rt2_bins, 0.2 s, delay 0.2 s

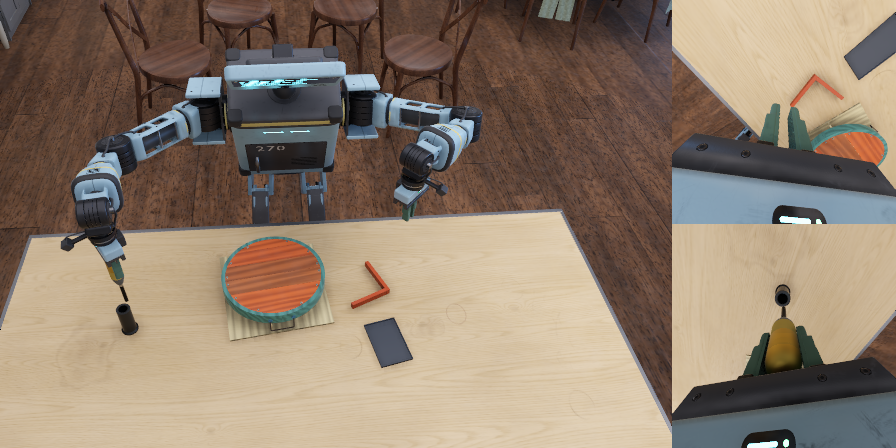R 610 -466 258, -1 1 -100, -85 -53 0, 35. L 462 340 256, 0 0 -100, 71 -71 0, 13. Base. Camera 1692 -20 1495, -69 8 -71, 10 100 3

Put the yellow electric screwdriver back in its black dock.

0 128 127 121 128 128 128 208 128 128 128 128 128 128 225 128 128 128
